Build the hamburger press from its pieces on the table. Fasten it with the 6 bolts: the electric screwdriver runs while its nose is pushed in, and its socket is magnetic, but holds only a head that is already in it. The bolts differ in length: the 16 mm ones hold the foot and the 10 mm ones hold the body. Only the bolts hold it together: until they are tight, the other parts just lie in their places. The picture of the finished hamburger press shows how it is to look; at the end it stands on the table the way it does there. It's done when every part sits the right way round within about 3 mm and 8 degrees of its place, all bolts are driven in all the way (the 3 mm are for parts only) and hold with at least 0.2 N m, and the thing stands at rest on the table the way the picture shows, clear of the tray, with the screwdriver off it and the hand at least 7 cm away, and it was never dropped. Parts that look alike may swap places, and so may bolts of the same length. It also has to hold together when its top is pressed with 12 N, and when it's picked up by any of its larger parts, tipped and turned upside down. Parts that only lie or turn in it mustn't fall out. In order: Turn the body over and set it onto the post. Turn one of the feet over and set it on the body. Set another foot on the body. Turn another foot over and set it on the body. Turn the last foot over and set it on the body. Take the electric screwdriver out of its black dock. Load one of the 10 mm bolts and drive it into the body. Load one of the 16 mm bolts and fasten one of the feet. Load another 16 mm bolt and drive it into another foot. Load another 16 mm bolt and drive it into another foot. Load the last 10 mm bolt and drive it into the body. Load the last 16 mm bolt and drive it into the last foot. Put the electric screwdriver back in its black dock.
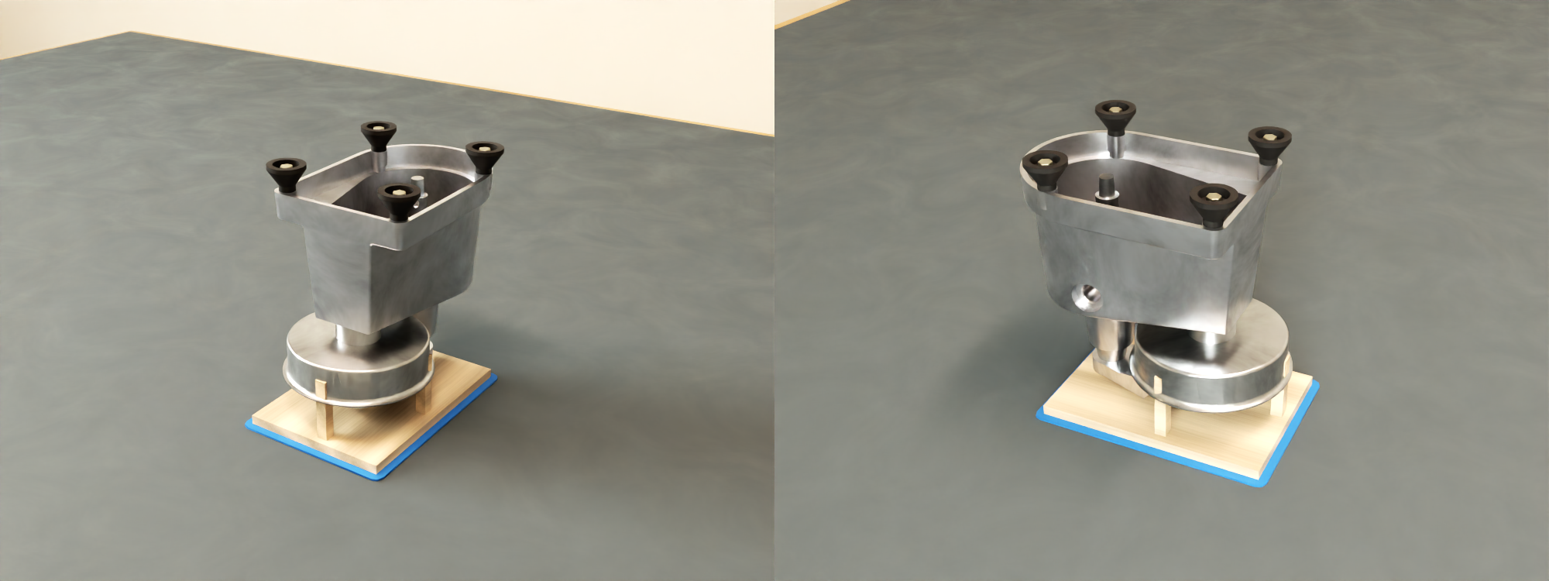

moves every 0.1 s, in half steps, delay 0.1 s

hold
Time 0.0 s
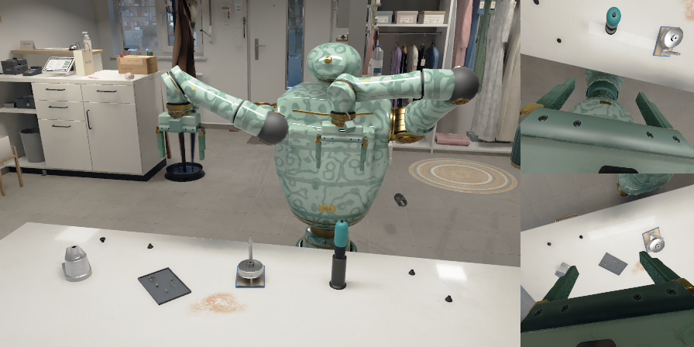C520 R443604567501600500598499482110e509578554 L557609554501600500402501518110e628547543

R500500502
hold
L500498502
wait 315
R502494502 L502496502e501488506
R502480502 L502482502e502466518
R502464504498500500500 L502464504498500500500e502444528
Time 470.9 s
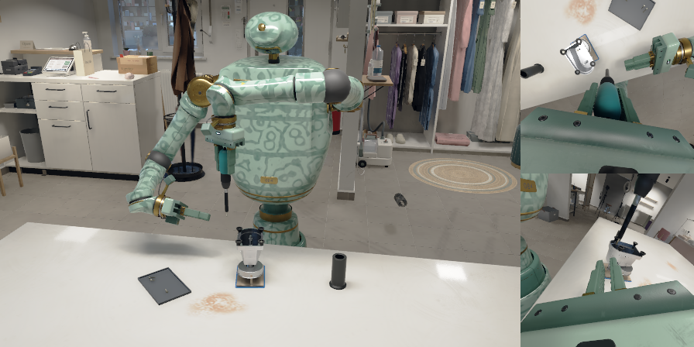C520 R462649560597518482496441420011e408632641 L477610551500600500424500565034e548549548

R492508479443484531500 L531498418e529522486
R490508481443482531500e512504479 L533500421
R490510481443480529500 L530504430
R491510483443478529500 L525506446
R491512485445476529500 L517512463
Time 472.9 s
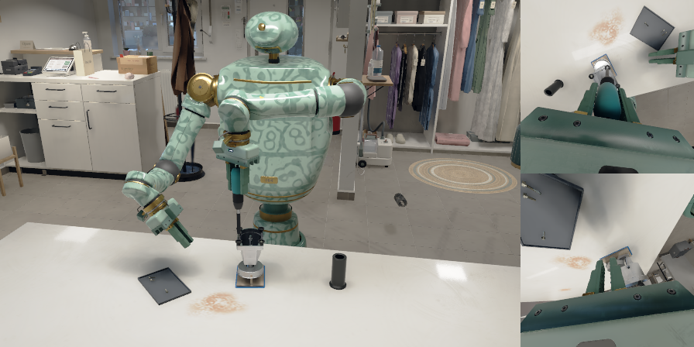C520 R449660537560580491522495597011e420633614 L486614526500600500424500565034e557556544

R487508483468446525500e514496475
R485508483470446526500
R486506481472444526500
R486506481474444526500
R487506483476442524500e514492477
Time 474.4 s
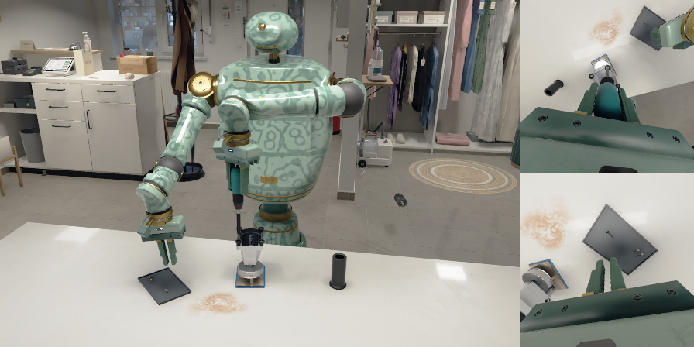C520 R439666522509600498400509499011e427624595 L486614526500600500424500565034e557556544

R488518481499454514500
R490524481499466510500
R491530485499476508500
R495532492
R496530496498496502500
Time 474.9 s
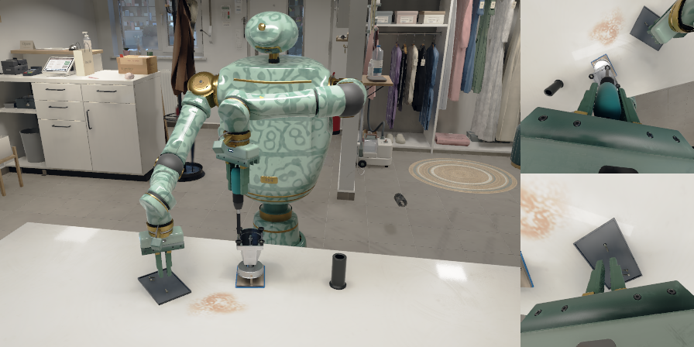C520 R436673518499600500406499466011e428620590 L486614526500600500424500565034e557556544

R500524498
R502516500
R500508502
R500502502
hold
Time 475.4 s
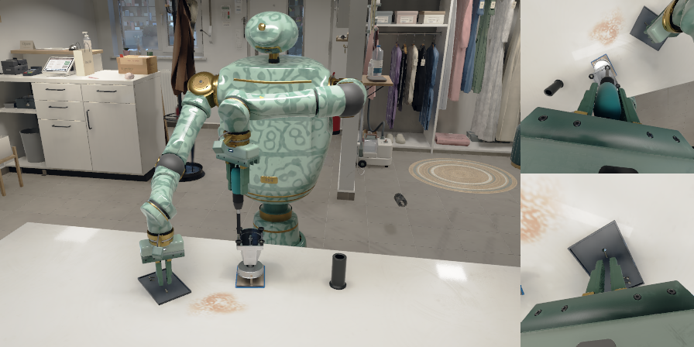C520 R436678517499600499406499465011e429620589 L486614526500600500424500565034e557556544

hold
hold
hold
hold
hold
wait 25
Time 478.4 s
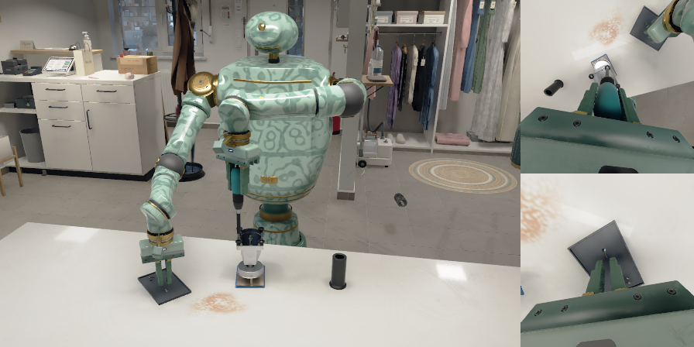C520 R436678517499600499406499465011e429620589 L486614526500600500424500565034e557556544

hold
hold
hold
hold
hold
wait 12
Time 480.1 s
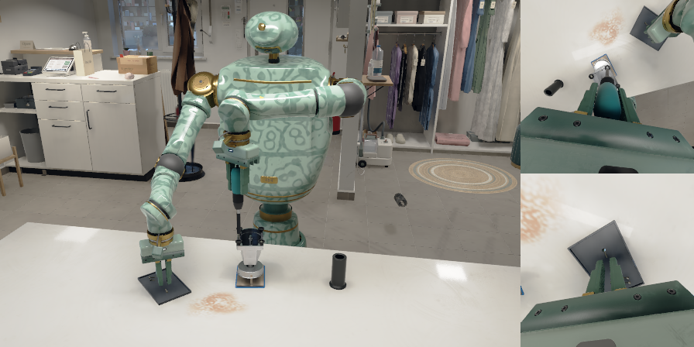C520 R436678517499600499406499465011e429620589 L486614526500600500424500565034e557556544

hold
hold
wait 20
L500498500
R502502498 L500502500
R502506496 L500506500
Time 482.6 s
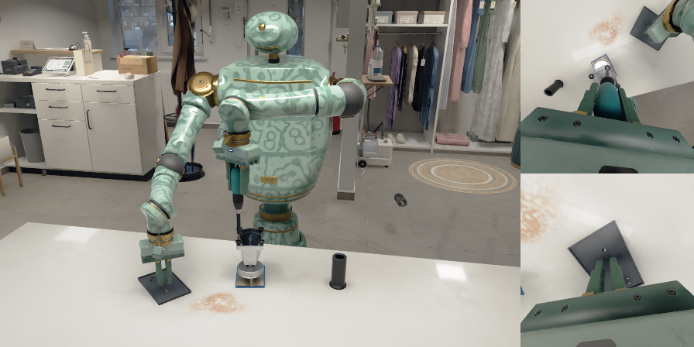C520 R436678517499600499406499465011e429620589 L486614526500600500424500565034e557557544

R503510494 L500508502
R503514494502502500500 L500506502
R502514496 L500506502
R502512498 L500506502
R502506500 L500504502
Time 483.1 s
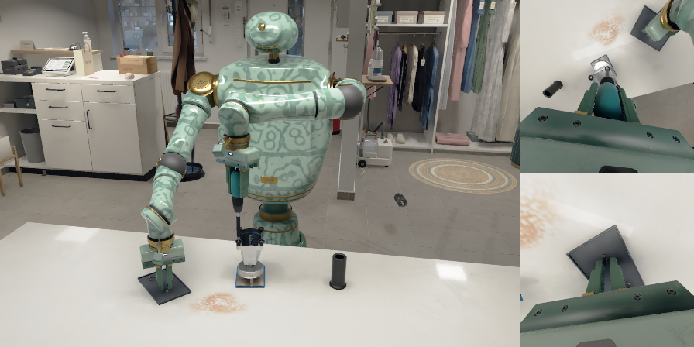C520 R436681516499600500406499466011e431618587 L486617526500600500424500565034e557558544

R502504500 L500502502
L500500500
hold
hold
R500498502500500500489
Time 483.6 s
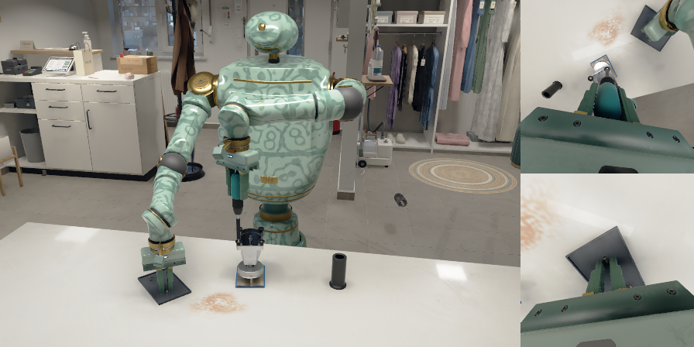C520 R437682515499600500406499466011e432618587 L486618526500600500424500565034e556559544

hold
hold
hold
hold
hold
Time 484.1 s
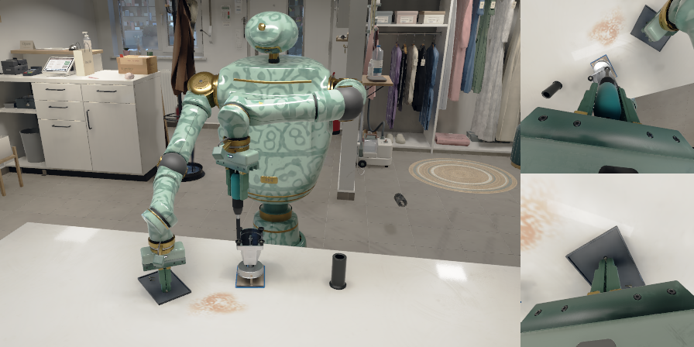C520 R437682515499600500406499466001e432618587 L486618526500600500424500565034e556559544

hold
hold
hold
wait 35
L500500504
L498504504
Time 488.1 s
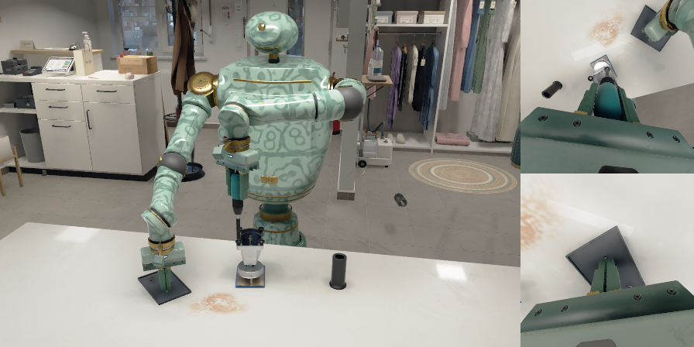C520 R437682515499600500406499466002e432618587 L486618526500600500424500565034e557559544

L498506504
L500504502
L502502500
hold
hold
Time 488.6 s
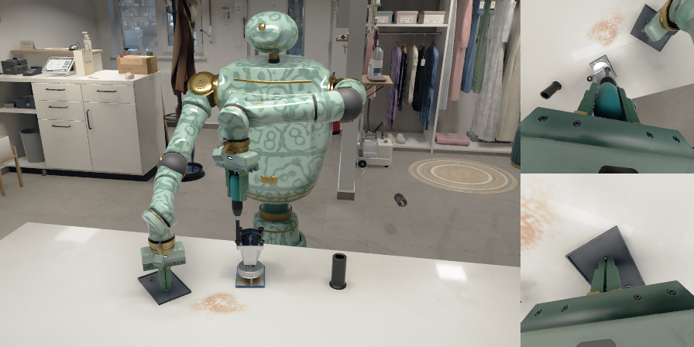C520 R437682516499600500406499466002e432618587 L486619526500600500424500565034e556560544

L502500500
hold
L504498502
L502498504
L500498504
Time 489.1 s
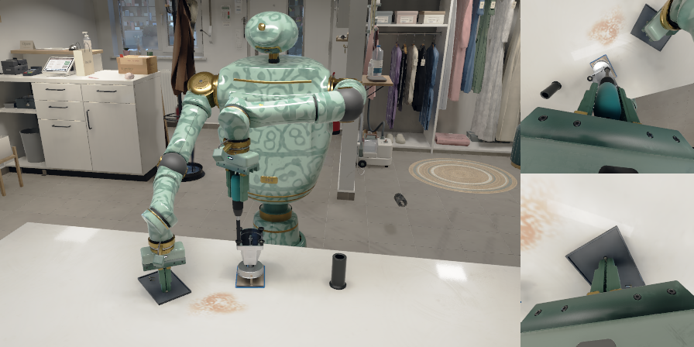C520 R437682516499600500406499466002e432618587 L486619526500600500424500565034e557560543

L498498504
L496498504
L496498502
L498498500
L500498498
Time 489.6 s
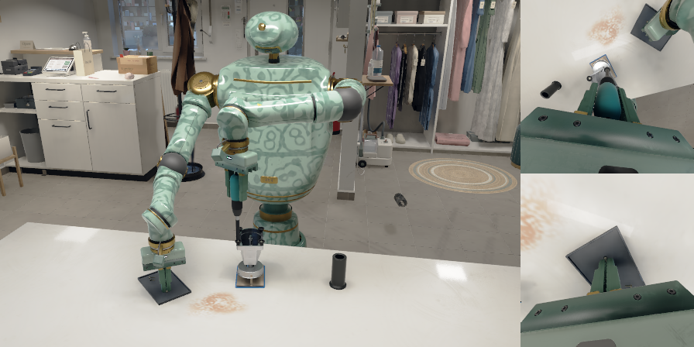C520 R437682515499600500406499466002e432618587 L485619527501600499424501565034e556559544

L500498498
L502498498
L504498500
hold
L500498502
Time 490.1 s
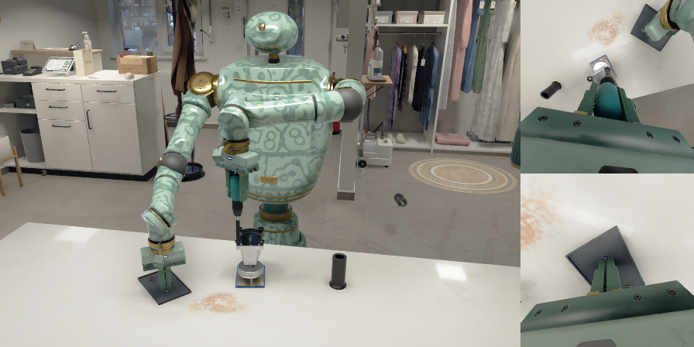C520 R437682516499600500406499466002e432618587 L486619526500600500424500565034e556560544

hold
hold
L500498502
hold
hold
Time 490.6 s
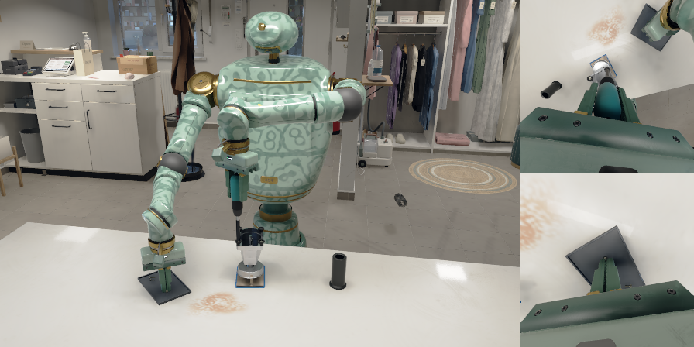C520 R437682515499600500406499466002e432618587 L486619526500600500424501565034e556560544

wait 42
R500498500 L500500502
R500492500 L498502502
R502486500 L498506502
R502478502 L498510502
R503472506500504498500 L498512502
